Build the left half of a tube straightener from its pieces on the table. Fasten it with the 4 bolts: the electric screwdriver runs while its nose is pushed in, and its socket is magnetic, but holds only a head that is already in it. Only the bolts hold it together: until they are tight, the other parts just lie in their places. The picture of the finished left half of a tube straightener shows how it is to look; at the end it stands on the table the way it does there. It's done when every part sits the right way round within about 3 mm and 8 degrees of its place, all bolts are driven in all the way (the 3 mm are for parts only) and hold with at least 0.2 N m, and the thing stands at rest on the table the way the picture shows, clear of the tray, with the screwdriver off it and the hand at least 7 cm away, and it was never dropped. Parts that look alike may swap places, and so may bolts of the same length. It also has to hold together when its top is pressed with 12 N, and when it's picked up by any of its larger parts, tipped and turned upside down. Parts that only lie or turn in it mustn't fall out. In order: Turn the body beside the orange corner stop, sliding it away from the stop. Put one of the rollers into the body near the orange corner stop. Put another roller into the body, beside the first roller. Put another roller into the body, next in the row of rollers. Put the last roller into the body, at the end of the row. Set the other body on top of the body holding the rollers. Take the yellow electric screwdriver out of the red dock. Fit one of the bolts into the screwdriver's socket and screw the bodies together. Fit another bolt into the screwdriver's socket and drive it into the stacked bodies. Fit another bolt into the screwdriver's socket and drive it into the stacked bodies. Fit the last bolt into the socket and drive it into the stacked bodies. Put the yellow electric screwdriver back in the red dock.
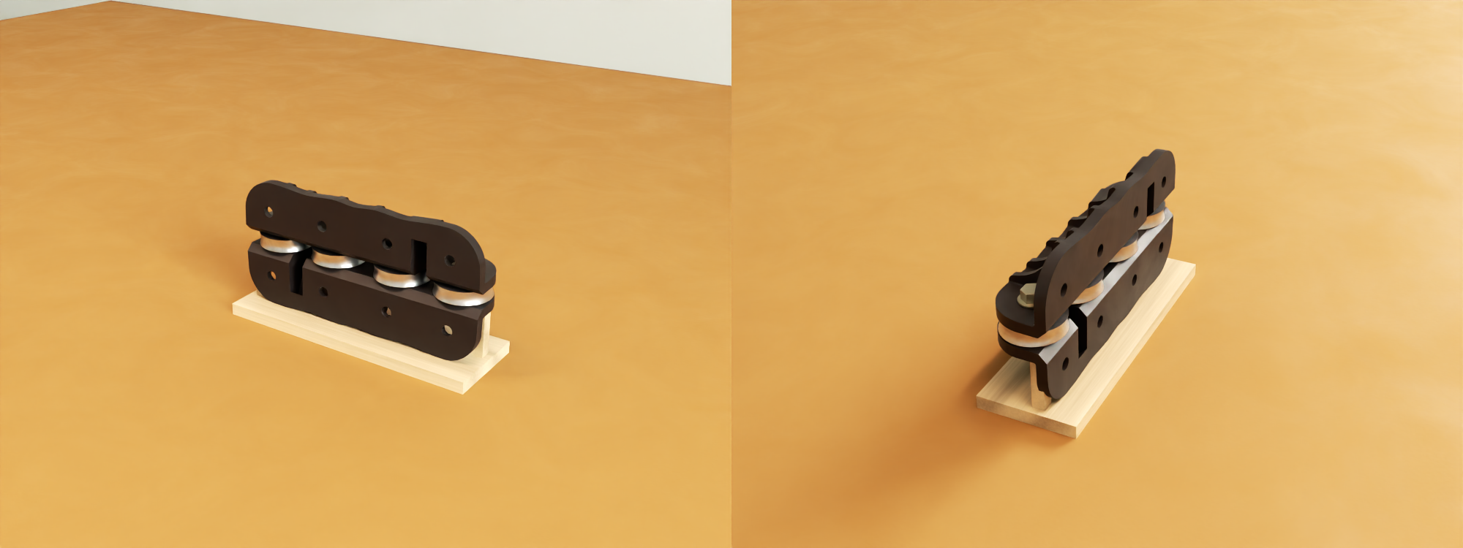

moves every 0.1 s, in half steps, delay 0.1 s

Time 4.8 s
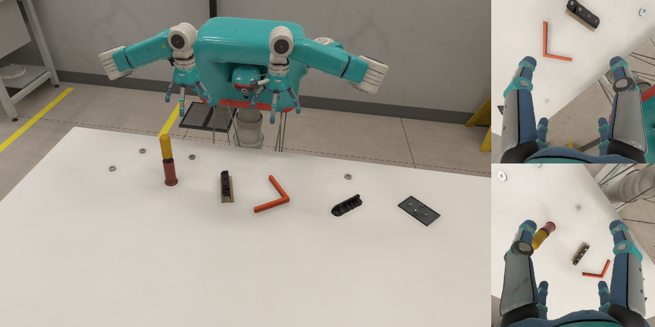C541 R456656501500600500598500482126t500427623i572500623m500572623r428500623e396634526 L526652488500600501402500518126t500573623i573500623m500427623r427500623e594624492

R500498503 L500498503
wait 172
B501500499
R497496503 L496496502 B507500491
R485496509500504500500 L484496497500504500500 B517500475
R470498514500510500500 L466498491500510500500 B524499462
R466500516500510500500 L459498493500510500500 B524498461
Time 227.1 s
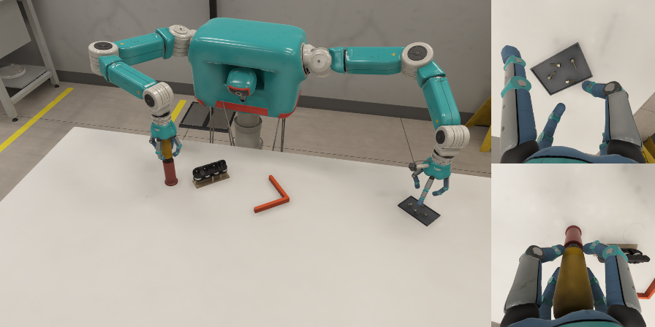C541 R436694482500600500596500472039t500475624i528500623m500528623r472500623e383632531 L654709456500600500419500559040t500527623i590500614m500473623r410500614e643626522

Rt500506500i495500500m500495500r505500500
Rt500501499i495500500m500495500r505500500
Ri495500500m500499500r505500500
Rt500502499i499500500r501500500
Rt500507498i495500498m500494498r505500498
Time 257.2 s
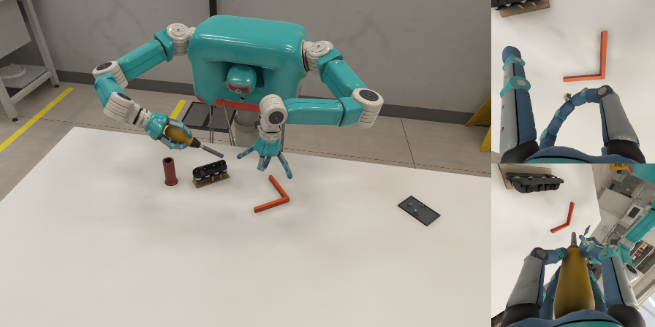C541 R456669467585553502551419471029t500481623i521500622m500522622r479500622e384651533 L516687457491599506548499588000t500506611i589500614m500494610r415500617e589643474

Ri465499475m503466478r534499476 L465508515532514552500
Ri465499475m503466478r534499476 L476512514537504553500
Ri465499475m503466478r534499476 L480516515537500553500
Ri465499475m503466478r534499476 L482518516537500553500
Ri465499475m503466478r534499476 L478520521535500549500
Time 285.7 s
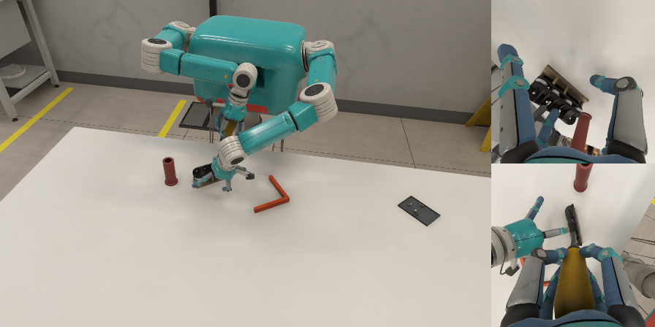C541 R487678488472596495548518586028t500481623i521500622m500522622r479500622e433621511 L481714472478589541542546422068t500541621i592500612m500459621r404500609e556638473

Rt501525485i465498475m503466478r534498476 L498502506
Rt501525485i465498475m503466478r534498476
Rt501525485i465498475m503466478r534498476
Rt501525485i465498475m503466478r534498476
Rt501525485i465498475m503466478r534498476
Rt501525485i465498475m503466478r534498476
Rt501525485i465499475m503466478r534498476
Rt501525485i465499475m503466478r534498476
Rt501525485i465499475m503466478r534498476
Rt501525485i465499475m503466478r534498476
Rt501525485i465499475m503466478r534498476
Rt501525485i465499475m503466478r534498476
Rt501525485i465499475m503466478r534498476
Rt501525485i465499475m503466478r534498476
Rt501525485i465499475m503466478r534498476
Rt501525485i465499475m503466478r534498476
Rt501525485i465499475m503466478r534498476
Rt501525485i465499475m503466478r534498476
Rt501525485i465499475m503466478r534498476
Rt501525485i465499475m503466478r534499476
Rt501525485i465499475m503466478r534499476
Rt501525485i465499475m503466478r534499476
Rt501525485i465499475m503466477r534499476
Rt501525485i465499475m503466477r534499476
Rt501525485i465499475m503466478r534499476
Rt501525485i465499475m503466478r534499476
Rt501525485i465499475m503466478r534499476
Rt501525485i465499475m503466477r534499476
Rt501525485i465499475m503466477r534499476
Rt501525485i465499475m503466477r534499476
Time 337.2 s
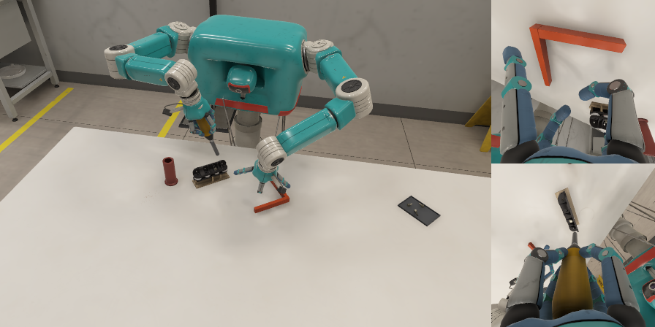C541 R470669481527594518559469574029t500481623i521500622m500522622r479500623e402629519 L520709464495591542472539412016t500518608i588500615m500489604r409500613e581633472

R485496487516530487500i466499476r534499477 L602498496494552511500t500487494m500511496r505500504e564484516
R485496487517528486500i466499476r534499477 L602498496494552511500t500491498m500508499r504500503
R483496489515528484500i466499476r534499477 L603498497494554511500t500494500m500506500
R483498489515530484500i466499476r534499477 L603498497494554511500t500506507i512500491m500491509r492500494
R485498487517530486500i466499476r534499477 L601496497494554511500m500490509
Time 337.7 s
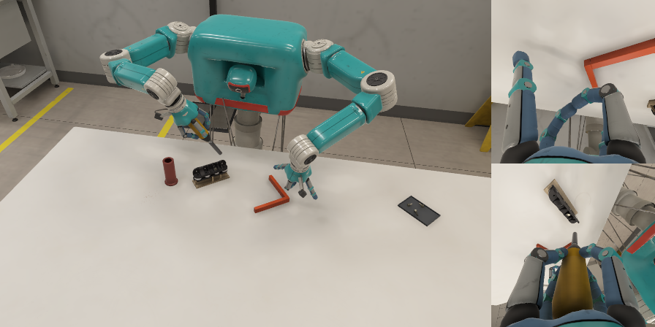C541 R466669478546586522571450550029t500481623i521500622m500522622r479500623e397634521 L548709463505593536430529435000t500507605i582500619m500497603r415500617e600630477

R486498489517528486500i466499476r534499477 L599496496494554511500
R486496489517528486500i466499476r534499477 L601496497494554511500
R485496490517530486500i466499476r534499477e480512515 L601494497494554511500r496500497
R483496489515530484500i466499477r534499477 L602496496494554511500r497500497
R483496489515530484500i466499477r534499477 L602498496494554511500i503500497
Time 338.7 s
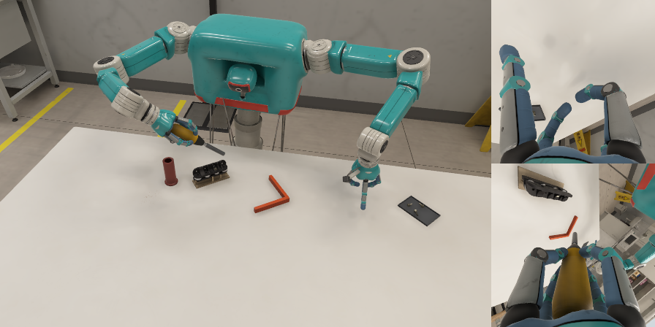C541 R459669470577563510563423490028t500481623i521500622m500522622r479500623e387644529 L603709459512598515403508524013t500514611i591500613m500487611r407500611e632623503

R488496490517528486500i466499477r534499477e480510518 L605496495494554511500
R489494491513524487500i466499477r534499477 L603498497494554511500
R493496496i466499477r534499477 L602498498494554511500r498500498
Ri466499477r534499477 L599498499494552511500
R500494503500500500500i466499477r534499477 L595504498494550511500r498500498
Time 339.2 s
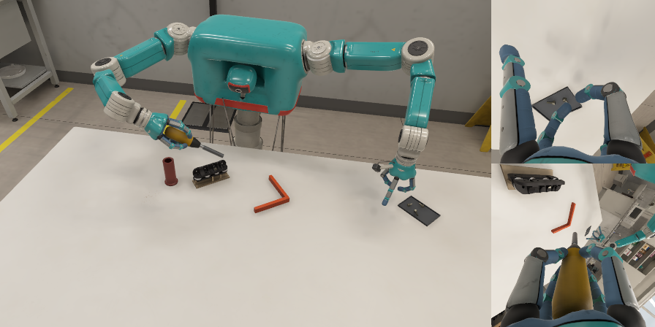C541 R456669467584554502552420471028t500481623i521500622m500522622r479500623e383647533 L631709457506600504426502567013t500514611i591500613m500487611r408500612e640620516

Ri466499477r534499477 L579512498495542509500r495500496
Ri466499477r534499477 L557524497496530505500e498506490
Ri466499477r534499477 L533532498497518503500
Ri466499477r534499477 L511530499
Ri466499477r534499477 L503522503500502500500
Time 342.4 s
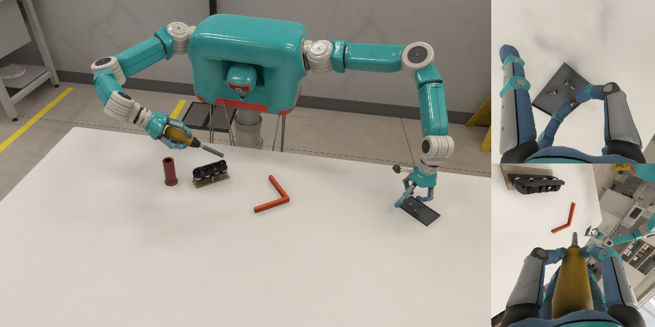C541 R456669467584554502552420471028t500481623i521500622m500522622r479500623e383647533 L647718456500600500448500585013t500514611i591500613m500487611r404500609e640623515

Ri466499477m499465477r534499477
Ri466499477m499465476r534499476
Ri466499477m499465476r534499476
Ri466499477m499465477r534499477
Ri466499477m499465477r534499477
Ri466499477m499465477r534499477
Ri466499477m499465477r534499477
Ri466499477m499465477r534499477
Ri466499477m499465477r534498477
Ri466498477m499465477r534498477 L500498500
Ri466498477m499465477r534498477 L500502500
Ri466498477m499465477r534498477 L499506502
Ri466498477m499465477r534498477 L499508502
Ri466498477m499465477r534498477 L500508500
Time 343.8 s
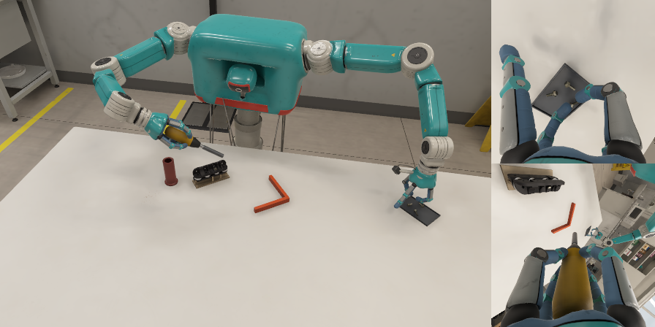C541 R456669467584554502552420471028t500481623i521500622m500522622r479500622e383647533 L647719456500600500448500585013t500514611i591500613m500487611r404500609e640623515

Ri466498477m499465477r534498477 L501508498
Ri466498477m499465477r534498477 L500508500
Ri466498477m499465477r534498477 L499506502500498500500
Ri466498477m499465477r534498477 L500506500
Ri466498477m499465476r534498476 L500508500
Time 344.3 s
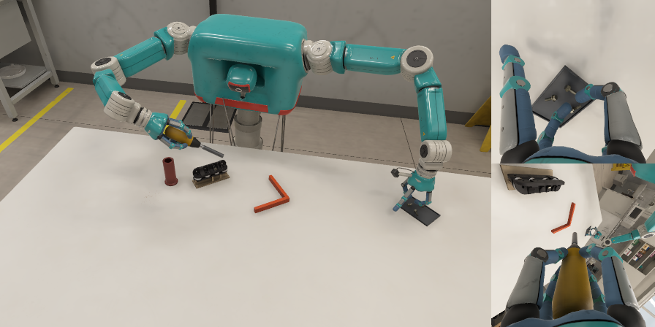C541 R456669467584554502552420471028t500481623i521500622m500522622r479500622e383647533 L647722455500600500447500585013t500514611i591500613m500487611r404500609e639625513

Ri466498477m499465476r534498476 L498508499
Ri466498477m499465476r534498476 L498508499
Ri466498477m499465477r534498477 L500508500
Ri466498477m499465477r534498477 L500508500
Ri466498477m499465477r534498477 L500508500
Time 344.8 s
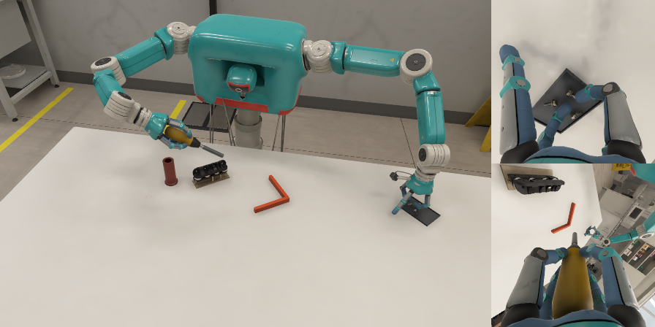C541 R456669467584554502552420471028t500481623i521500622m500522622r479500622e383647533 L646725455500600500447500585013t500514611i591500613m500487611r404500609e639627512

Ri466498477m499465476r534498476 L500506500
Ri466498477m499465476r534498476 L502506501499498502500
Ri466498477m499465476r534498476 L502502501
Ri466498477m499465477r534498477 L501500498
Ri466498477m499465477r534498477 L500498500
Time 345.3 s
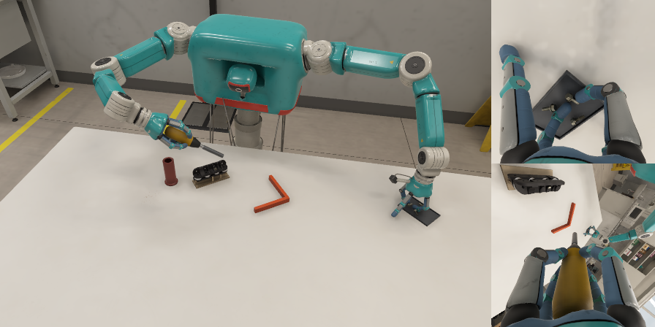C541 R456669467584554502552420471028t500481623i521500622m500522622r479500622e383647533 L646728455500600499446500584013t500514611i591500613m500487611r404500609e638628511

Ri466498477m499465476r534498476 L499500504t500500501
Ri466498477m499465476r534498476 L500498503
Ri466498477m499465476r534498476
Ri466498477m499465477r534498477
Ri466498477m499465477r534498477
Ri466498477m499465476r534498476
Ri466498477m499465476r534498476 Lt500501501
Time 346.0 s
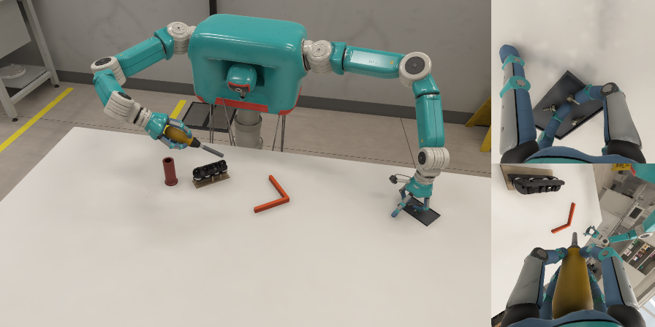C541 R456669467584554502552420471028t500481623i521500622m500522622r479500622e383647533 L646728454500600500446500584012t500513611i591500613m500487611r404500609e638629511

Ri466498477m499465476r534498476
Rt500526483i466498477m499465477r534498476 L500498503
Ri466498477m499465477r534498476 L499500504
Ri466498477m499465476r534498476 Lt500496501i505500495m500505500
Ri466498477m499465476r534498476 L500500503t500496501
Rt500526484i466498477m499465477r534498477 Lt500496501m500505500
Ri466498477m499465477r534498477 Lt500495500m500505500
Ri466498477m499465476r534498476 Lt500495500m500505500
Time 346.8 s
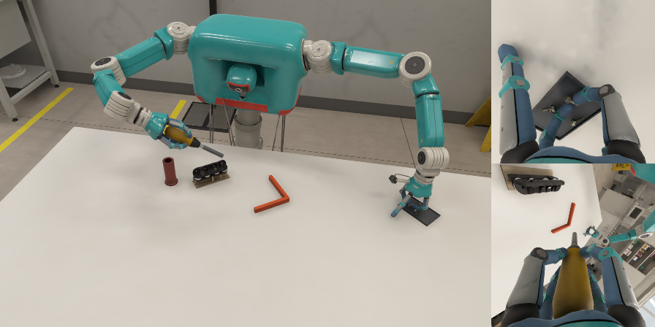C541 R456669467584554502552420471028t500481623i521500622m500522622r479500622e383647533 L646728455500600500446500584004t500508611i592500612m500491611r404500609e638629511

Ri466498477m499465476r534498476 Lt500499499m500502498
Ri466498477m499465476r534498476 Lt500497497i502500498m500506495r501500501
Ri466498477m499465476r534498476 Lt500495494i499500500m500510491r504500503
Ri466498477m499465476r534498476 Lt500494495i497500503m500511492r507500505
Ri466498477m499465476r534498476 Li496500503r506500505
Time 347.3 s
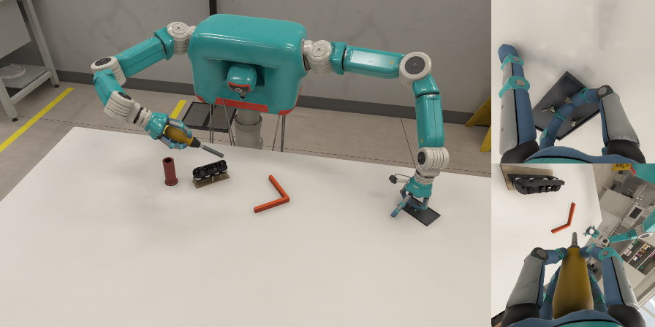C541 R456669467584554502552420471028t500481623i521500622m500522622r479500622e383647533 L646728455500600499446500584000t500506610i591500613m500493610r405500610e638629511

Ri466498477m499465476r534498476 L502496501t500494496i497500502r505500504
Ri466498477m499465476r534498476 L502492501i496500503r506500504
Ri466498477m499465476r534498476 L502484501i495500503
Ri466498477m499465476r534498476 L500478500r506500504
Ri466498477m499465476r534498476 L500474500r506500503
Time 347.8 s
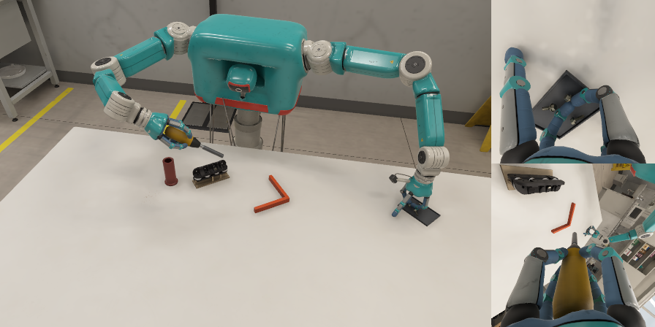C541 R456669467584554502552420471028t500481623i521500622m500522622r479500622e383647533 L646727455500600499446500584000t500506610i586500617m500494610r414500617e639628511

Ri466498477m499465477r534498476 L500474503i496500502r506500503
Ri466498477m499465477r534498476 L500478503i495500502
Ri466498477m499465476r534498476 Li495500503r505500502
Ri466498477m499465476r534498476 Li495500502r504500502
Ri466498477m499465476r534498476 Li496500502
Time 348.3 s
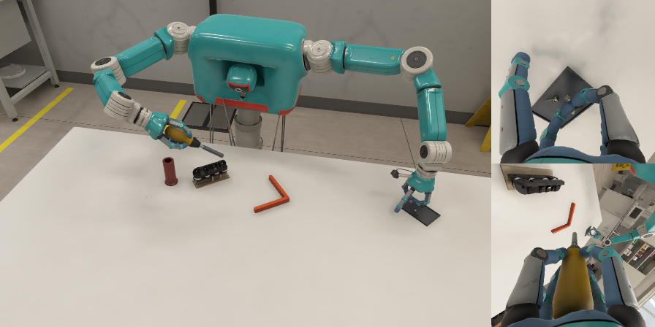C541 R456669467584554502552420471028t500481623i521500622m500522622r479500622e383647533 L646722455500600499446500584000t500506610i579500620m500494610r421500620e639625513

Ri466498477m499465477r534498476
Ri466498477m499465477r534498476
Ri466498477m499465476r534498476
Ri466498477m499465476r534498476 Lm500510492
Ri466498477m499465476r534498476
Ri466498477m499465477r534498476
Ri466498477m499465477r534498476
Ri466498477m499465477r534498476
Ri466498477m499465476r534498476
Ri466498477m499465476r534498476
Ri466498477m499465477r534498476
Ri466498477m499465477r534498476
Ri466498477m499465477r534498476
Ri466498477m499465476r534498476
Ri466498477m499465476r534498476
Ri466498477m499465477r534498476
Ri466498477m499465477r534498476
Ri466498477m499465477r534498476
Ri466498477m499465477r534498476
Ri466498477m499465476r534498476
Ri466498477m499465477r534498476
Ri466498477m499465477r534498476
Ri466498477m499465477r534498476
Ri466498477m499465477r534498476
Ri466498477m499465477r534498476
Ri466498477m499465477r534498476
Ri466498477m499465477r534498476
Ri466498477m499465477r534498476
Ri466498477m499465477r534498476
Ri466498477m499465477r534498476
Ri466498477m499465477r534498476
Ri466498477m499465477r534498476
Ri466498477m499465477r534498476
Ri466498477m499465477r534498476
Ri466498477m499465477r534498476 Lt500495497
Ri466498477m499465477r534498476 L499480502t500497498m500508494
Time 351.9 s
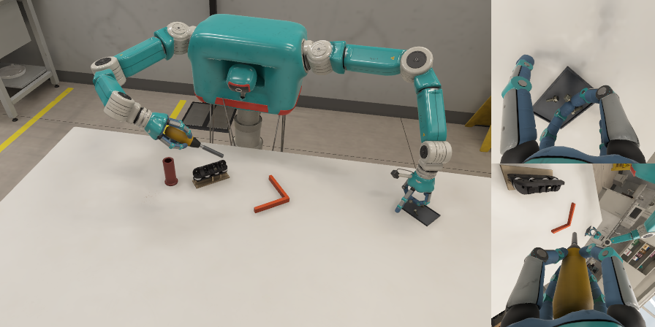C541 R456669467584554502552420471028t500481623i521500622m500522622r479500622e383647533 L646723455500600499446500584000t500506610i576500622m500494610r425500622e639626513

Ri466498477m499465477r534498476 L493458499500502500500m500507495
Ri466498477m499465477r534498476 L466448501498510499500t500498499m500506496
Ri466498477m499465477r534498476 L431454503500518500500m500505496
Ri466498477m499465477r534498476 L408462502500522500500t500499499i502500499r498500499
Ri466498477m499465477r534498476 L399470503500526500500i503500499m500504497r497500499
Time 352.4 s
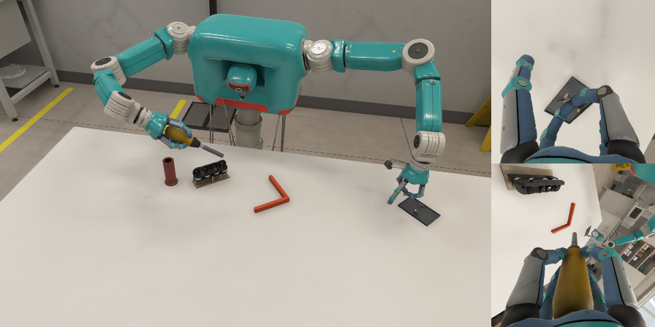C541 R456669467584554502552420471028t500481623i521500622m500522622r479500622e383647533 L636713455500600499454501589000t500506611i576500622m500494611r425500622e640621516

Ri466498477m499465477r534498476 L397474503500526500500i504500498r496500498
Ri466498477m499465477r534498476 L397474503500526500500i504500498m500503497r496500498
Ri466498477m499465477r534498476 L397474503500526500500i504500498r496500498
Ri466498477m499465477r534498476 L397472503502526501500
Ri466498477m499465477r534498476 L397474503502526501500i503500498m500503498r497500498e479498465
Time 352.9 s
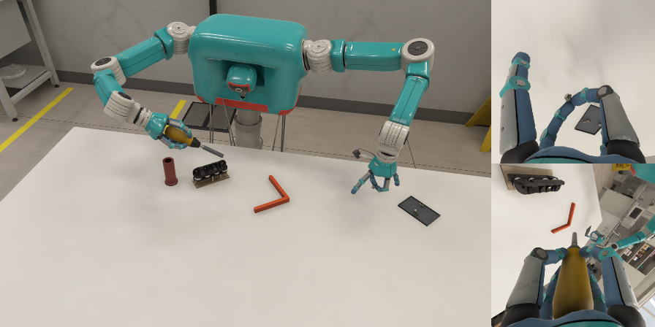C541 R456669467584554502552420471028t500481623i521500622m500522622r479500622e383647533 L608707455500600499477501597000t500507610i581500619m500494610r419500619e638620514

Ri466498477m499465477r534498476 L395474502500526500500t500499500
Ri466498477m499465477r534498476 L395474502500526500500i502500499r498500499
Ri466498477m499465477r534498476 L397476503502526501500
Ri466498477m499465477r534498476 L398474502499526502500
Ri466498477m499465477r534498476 L399472500499526502500t500498499
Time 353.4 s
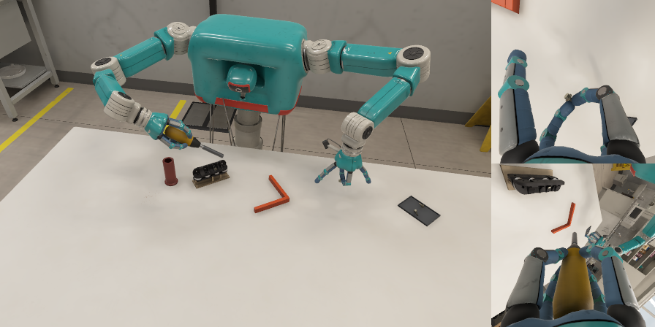C541 R456669467584554502552420471028t500481623i521500622m500522622r479500622e383647533 L580701456500600500502500600000t500507611i584500618m500494610r416500618e631621503

Ri466498477m499465477r534498476 L401472501500526500500i501500499
Ri466498477m499465477r534498476 L398474502500526500500r500500499e442498445
Ri466498477m499465477r534498476 L398474502500526500500
R500496503i466498477m499465477r534498476 L397472503500526500500
Ri466498477m499465477r534498476 L398472504500526500500
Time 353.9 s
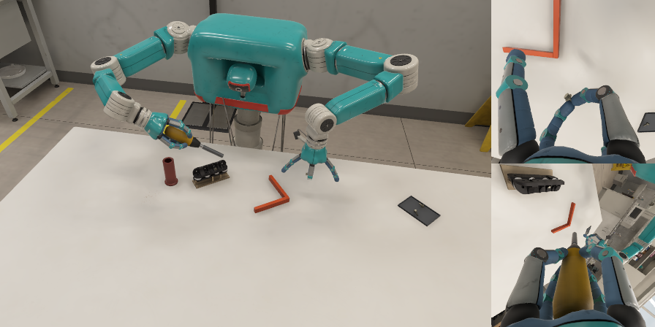C541 R456669467584554502552420471028t500481623i521500622m500522622r479500622e383646533 L552694456500600500526500597000t500506611i585500617m500494610r417500617e617621488

Ri466498477m499465477r534498476 L398474504499526502500r499500500
Ri466498477m499465477r534498476 L399476503500526503500
Ri466498477m499465477r534498476 L398476504500526503500e414496466
Ri466498477m499465477r534498476 L400480506505526512500
Ri466498477m499465477r534498476 L403484508515524525500
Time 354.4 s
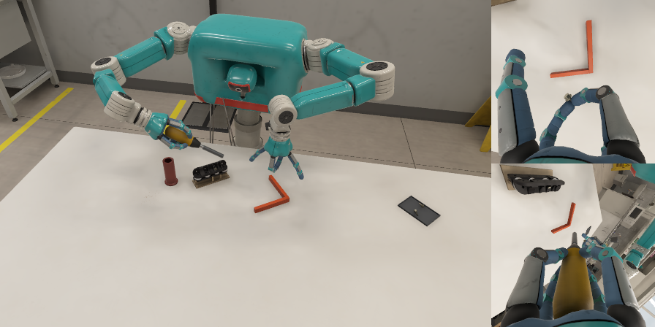C541 R456669467584554502552420471028t500481623i521500622m500522622r479500622e383647533 L524688457498600500549500587000t500506611i585500617m500494610r415500617e596622477

Ri466498477m499465477r534498476 L424494510525516539500
Ri466498477m499465477r534498476 L446504513532510549500
Ri466498477m499465477r534498476 L464510512537504553500i499500500
Ri466498477m499465477r534498476 L476512514538502554500
Ri466498477m499465477r534498476 L482516516538500554500
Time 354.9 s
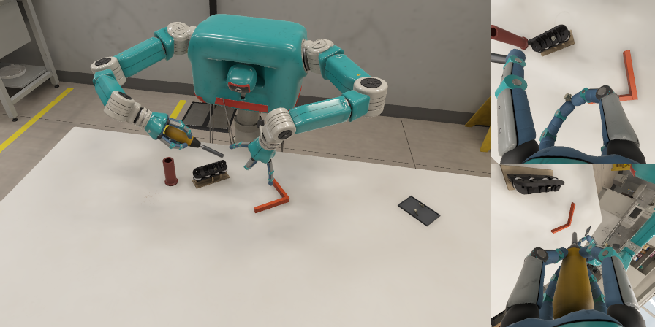C541 R456669467584554502552420471028t500481623i521500622m500522622r479500622e383647533 L506689460461588528558500581000t500506611i584500617m500494610r416500617e592633475

Ri466498477m499465477r534498476 L480518518537500553500
Ri466498477m499465477r534498476 L475522521533500548500
Ri466498477m499465477r534498476 L468524526527500540500
Ri466498477m499465477r534498476 L470522524517500524500e487568515
Ri466498477m499465477r534498476 L476516519508500509500
